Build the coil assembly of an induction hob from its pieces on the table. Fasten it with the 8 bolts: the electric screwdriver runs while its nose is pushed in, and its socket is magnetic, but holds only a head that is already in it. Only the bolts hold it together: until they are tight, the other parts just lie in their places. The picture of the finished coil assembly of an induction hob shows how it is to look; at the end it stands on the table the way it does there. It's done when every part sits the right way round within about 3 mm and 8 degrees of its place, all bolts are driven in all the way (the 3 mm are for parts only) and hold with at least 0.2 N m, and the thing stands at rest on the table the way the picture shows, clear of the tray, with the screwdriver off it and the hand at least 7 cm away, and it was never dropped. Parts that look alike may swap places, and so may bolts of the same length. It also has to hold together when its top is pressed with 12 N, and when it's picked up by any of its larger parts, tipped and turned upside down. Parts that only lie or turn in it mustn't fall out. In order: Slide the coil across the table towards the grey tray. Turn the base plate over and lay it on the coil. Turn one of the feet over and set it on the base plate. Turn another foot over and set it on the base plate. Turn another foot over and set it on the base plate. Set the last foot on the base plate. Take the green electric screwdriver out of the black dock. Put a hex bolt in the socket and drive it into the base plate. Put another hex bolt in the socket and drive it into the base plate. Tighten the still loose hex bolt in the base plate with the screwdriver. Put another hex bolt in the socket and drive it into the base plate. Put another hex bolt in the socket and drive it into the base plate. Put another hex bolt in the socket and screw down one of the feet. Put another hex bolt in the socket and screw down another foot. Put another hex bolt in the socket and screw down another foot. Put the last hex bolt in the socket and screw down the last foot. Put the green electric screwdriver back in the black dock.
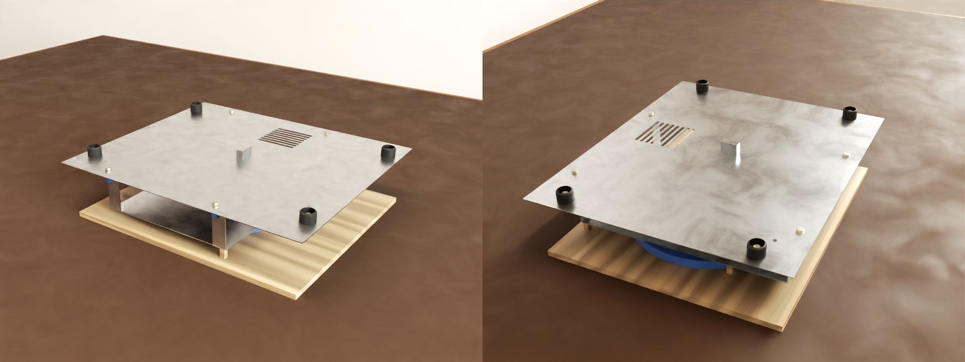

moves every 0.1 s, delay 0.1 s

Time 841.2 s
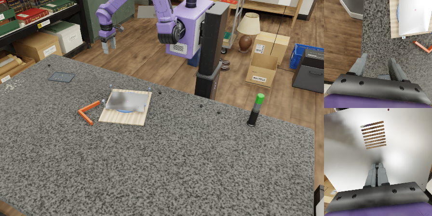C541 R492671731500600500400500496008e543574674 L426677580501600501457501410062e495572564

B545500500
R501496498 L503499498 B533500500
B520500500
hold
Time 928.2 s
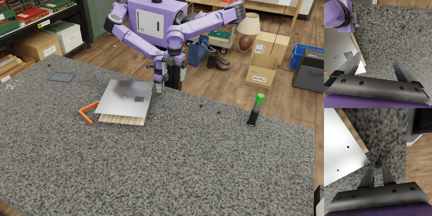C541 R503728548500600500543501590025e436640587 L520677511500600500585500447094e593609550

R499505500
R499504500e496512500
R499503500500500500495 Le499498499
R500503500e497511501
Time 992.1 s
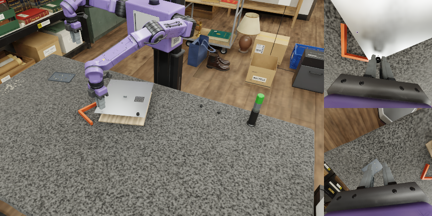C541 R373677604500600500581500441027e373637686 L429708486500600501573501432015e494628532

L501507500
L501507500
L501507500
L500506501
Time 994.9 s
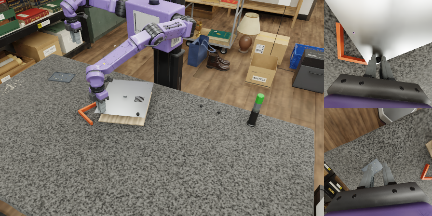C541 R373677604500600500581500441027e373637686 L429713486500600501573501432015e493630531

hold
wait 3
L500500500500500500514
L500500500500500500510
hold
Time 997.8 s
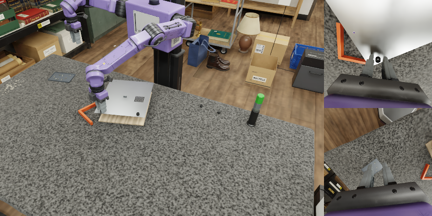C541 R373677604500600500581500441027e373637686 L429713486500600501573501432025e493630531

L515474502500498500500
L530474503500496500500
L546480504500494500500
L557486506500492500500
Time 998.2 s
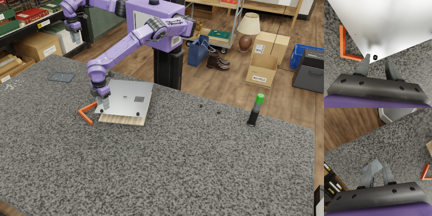C541 R373677604500600500581500441027e373637686 L433705486500600501575500433044e498621531

L564490507501490500500
L566491508501490500500
L566492507501490500500
L567493506500491499500e548472505
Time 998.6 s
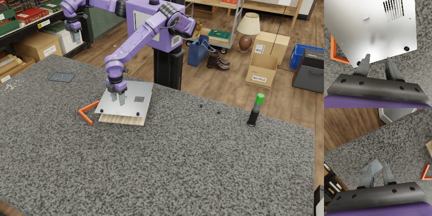C541 R373677604500600500581500441027e373637686 L451701488499600500581501441044e514604531

L567494505500490499500
L567496506501490499500
L567498506501490499500
L566500507501491499500
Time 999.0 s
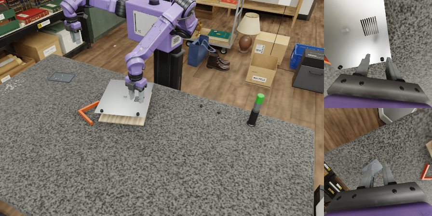C541 R373677604500600500581500441027e373637686 L477698490499600500588501452044e531595533

L566501506500491499500
L566501506500490499500
L566500505500490499500e542492516
L565499505501490499500
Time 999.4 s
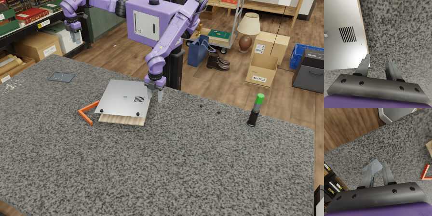C541 R373677604500600500581500441027e373637686 L500698492499600500593501462044e545590538

L565499505501490499500
L566500506501490499500
L566500507500491499500e515488524
L566501507500491499500e495483523
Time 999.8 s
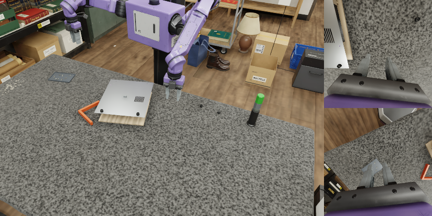C541 R373677604500600500581500441027e373637686 L522698493499600501597501474044e560588545

L567503506500490499500e484483518
L567506505500490499500e486489510
L567510504500490499500e493496502
L568514504500491499500e497501495
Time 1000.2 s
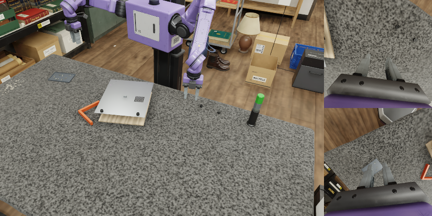C541 R373677604500600500581500441027e373637686 L545699496499600500599501485044e558583551

L566517505500491499500e499506490
L563518506500491499500e501509487
L560518507500491499500e502511485
L555518507500491499500e504513483
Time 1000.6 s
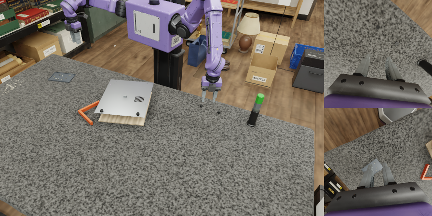C541 R373677604499600500581500441027e373637686 L568704497499600500600501496044e558584549

L544522506500493499500e503516480
L529526504e502517479
L514525502
L505519500
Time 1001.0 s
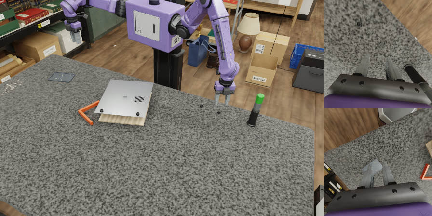C541 R373677604499600500581500441027e373637686 L585712499499600500600501505044e560590542

L500511500
hold
hold
hold
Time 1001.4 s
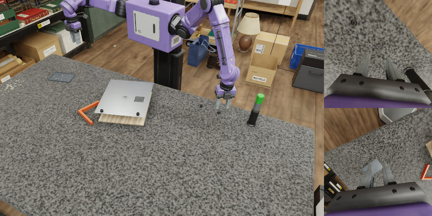C541 R373677604499600500581500441027e373637686 L586717499500600500600500505044e561593539

hold
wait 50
L500500500500499500495
L500504503
L499510509500500500495
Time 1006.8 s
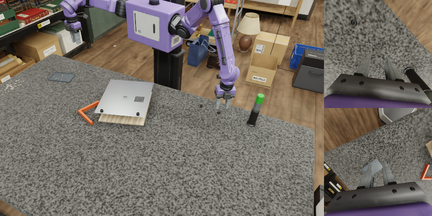C541 R373677604499600500581500441027e373637686 L586717499500600500600500505041e561593539

L498518514
L498523517500500500495
L498522514
L499519509500500500496
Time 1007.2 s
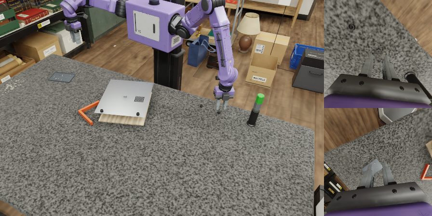C541 R373677604500600500581500441027e373637686 L585722503500600500600500506029e563595538

L499514504
L500510501
L500506500
L500505500
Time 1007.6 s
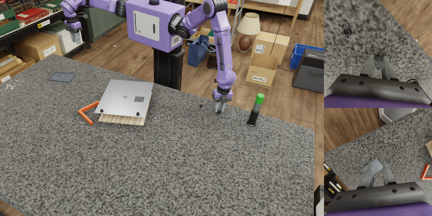C541 R373677604499600500581500441027e373637686 L585728505500600500600500506025e565598536

L500505501
L500505501499500500495
L500504500
L500502500500500500495
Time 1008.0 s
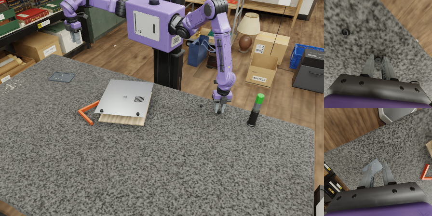C541 R373677604500600500581500441027e373637686 L585730505500600500600500506020e566599535

hold
L500500500500500500495
hold
L500500500500500500495
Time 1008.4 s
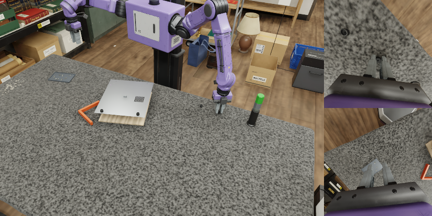C541 R373677604500600500581500441027e373637686 L585730505500600500600500506015e566599535

L500500500500500500504
R500500500500500500496
R503501498500501497500 L500494500
R508502495500503492500 L500485500
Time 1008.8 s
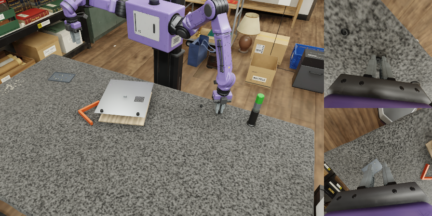C541 R373677604500600500581500441022e373637686 L585730505500600500600500506015e566599535

R516503490501505484500 L501472501
R522505486501507477500 L501461501
R528506481501509471500 L494453503501501502500e477470522
R532506478501511467500 L484448506503503504500e467469523
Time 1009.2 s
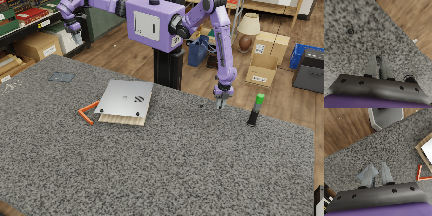C541 R379679600519598500576485436023e372637683 L585720505500600499600500506015e563594539

R535505476501512465500 L468451509504506508500e461472520
R536504475501513463500 L453459512506509512500e460478517
R536503474501513463500 L441468514507512516500e461484513
R535502474501514463500 L437473515508513517500e462489511
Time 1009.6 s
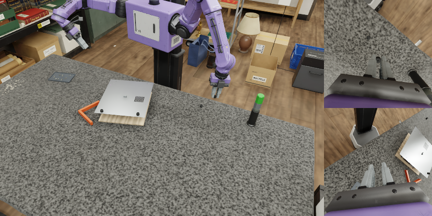C541 R391680592558582496553459426023e370637678 L574704509490599504600510498015e551583547

R533501474503516464500 L436475516507513518500e462492509
R532501473506518466500 L436477517507513518500e462495508
R531502472509520468500 L435479518508512518500e463498506
R530502471512522470500 L434481518508512519500e473499507
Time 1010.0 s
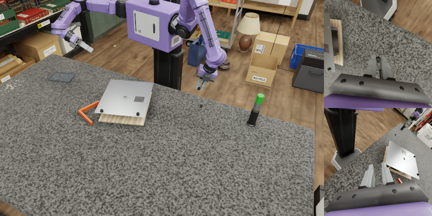C541 R402681582584552485518447417023e369641673 L552695514472595515594530485015e537580551

R529502471514523471500 L433485518509511520500e487499506
R529502472516524472500 L432488518509510521500e493500502
R529502472516524472500 L432492518509509521500e500501497
R527503472516524473500 L432494519509508522500
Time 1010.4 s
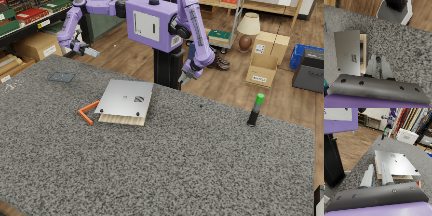C541 R412682572591525467478463410023e368645671 L528690521455585529582552477015e529579554

R526505472515523473500 L432496520509507522500e515504488
R527505473514521475500 L433495520510507522500
R527504475511517480500 L434495520510507522500e515511480
R526502477507511488500 L434494520510506522500
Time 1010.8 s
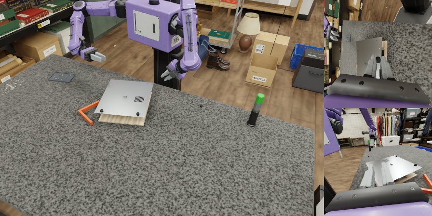C541 R422683562584504446447491416023e368650670 L505688528439567543565573477015e532580551

R522501482 L434494519509505522500
R517500487 L433494518509503522500e511522469
R512500492 L433495517509502523500
R509500494 L433495516509501523500
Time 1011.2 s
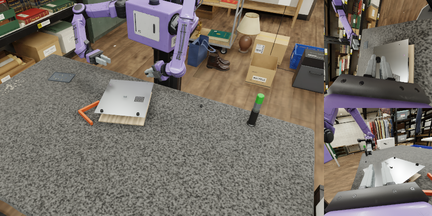C541 R429684556581501441441499419023e368653665 L482686534428545553543589483015e537586542

R506500496 L433494515509500523500
L433494515509500522500
L436494516509500521500
L439495516509500519500e480544473
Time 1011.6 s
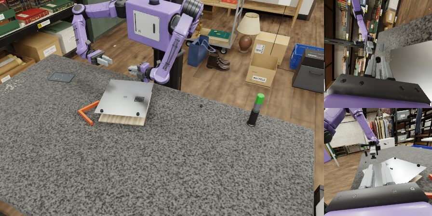C541 R431684554581501441441498419023e368653663 L459685540421518558517598493015e537599529

L448495517507499515500
L459496517504499510500
L472497516
L482498512
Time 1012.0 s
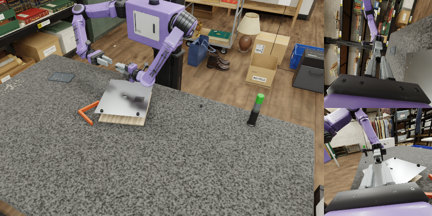C541 R431684554581501441441498419023e368653663 L442683547420500559501600500015e530611522

L488500508
L491500506
L494501504
hold
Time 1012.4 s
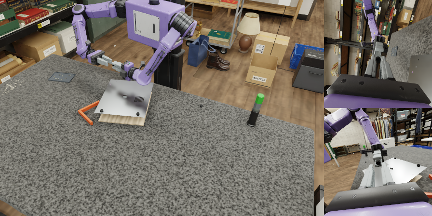C541 R431684554581501441441498419023e368653663 L437683550419500559500600500015e527613521

L499500501
hold
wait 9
R501500499
R503500498
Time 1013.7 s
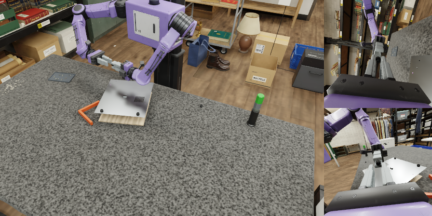C541 R431684554581501441441498419023e368653663 L437683550419500559500600500015e527613521

R504499497
R505499496
R505499496
R505500496
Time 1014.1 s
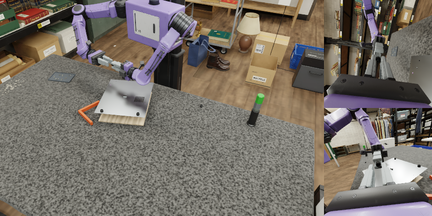C541 R432683553581501441441498419023e368653662 L437683550419500559500600500015e527613521

R505500496
R505500495
R505499495
R504499495
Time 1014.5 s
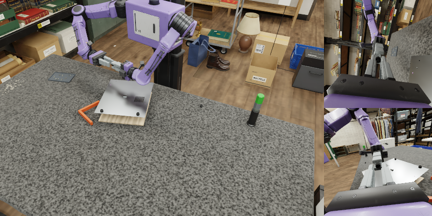C541 R434683552581501441441498419023e368654660 L437683550419500559500600500015e527613521

R503499497
R502500498
R502500499
R502500499
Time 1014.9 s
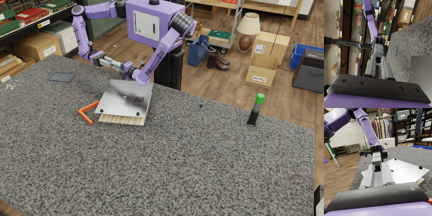C541 R435683550581501441441498419023e368654659 L437683550419500559500600500015e527613521

R502499499
R502499499
R502500499
hold
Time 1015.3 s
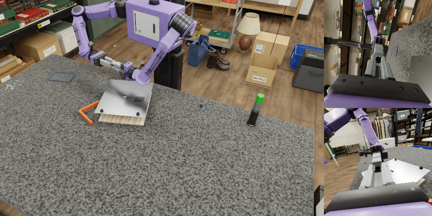C541 R436683550581501441441498419023e368654658 L437683550419500559500600500015e527613521

R501500499
R501500499
hold
R501500499
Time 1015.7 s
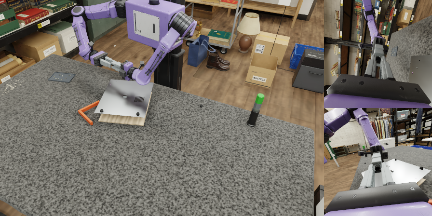C541 R436683550581501441441498419023e368654658 L437683550419500559500600500015e527613521

R502500499
hold
R500500500 L500500500
hold
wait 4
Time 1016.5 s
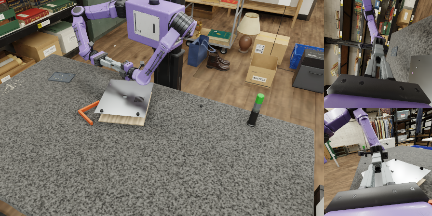C541 R436683550581501441441498419023e368654657 L437683550419500559500600500015e527613521

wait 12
R500500501
R500500501500500500495
hold
R500500500500500500495
hold
R500500500501500500495
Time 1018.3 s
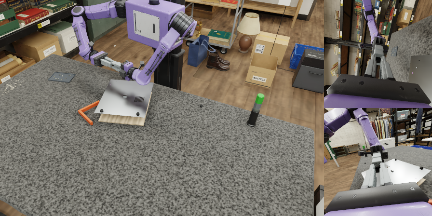C541 R436683550581501441441498419015e368654658 L437683550419500559500600500015e527613521

hold
R500499500500500500495
hold
hold
hold
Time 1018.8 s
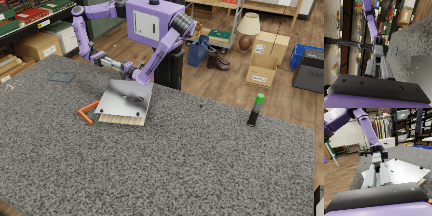C541 R436683550581501441441499419015e368654658 L437683550419500559500600500015e527613521

hold
hold
L500500500500500500515
L500500500500500500512
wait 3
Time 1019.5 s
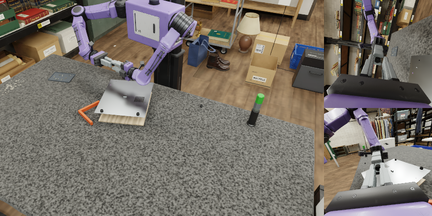C541 R436683550581501441441499419015e368654658 L437683550419500559500600500027e527613521

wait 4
L503500498
L508500495
R498500502 L515500490
R495500505 L522499485
R490500508 L526499482
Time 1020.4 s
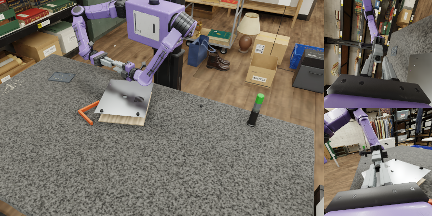C541 R436683550581501441441499419015e368654658 L440683548419500559500600500027e529613521

R487500510 L527499481500500500517e518496500
R489501510499497502500 L529501484502504500500
R495502507497493505500 L533503489504510501500
R501503504493487510500 L542505492507516503500
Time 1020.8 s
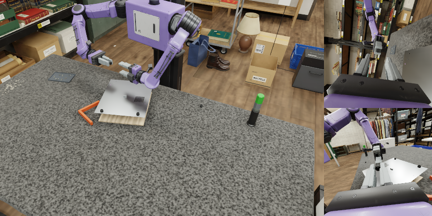C541 R432683553581501442442497419015e368653661 L450683541420499560500600501044e535612521

R506503502490482514500 L552506492509521504500e513523490
R509505502487477518500 L562508492508524502500
R510506503485473521500 L567509493505525500500
R509507504485471523500 L568511493499524498500e513509498
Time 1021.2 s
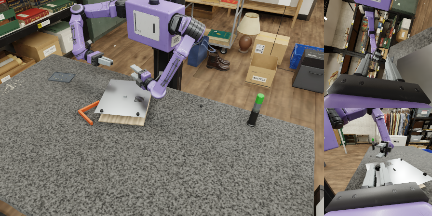C541 R434685554591510461463478410015e368650655 L468685538437490577498599511044e540618518

R507507505485471524500 L567513493494521496500
R506507504485471526500 L566514491488518493500
R505507504486472527500 L566514489484513489500e509478510
R505506503486473529500 L566513487479507485500
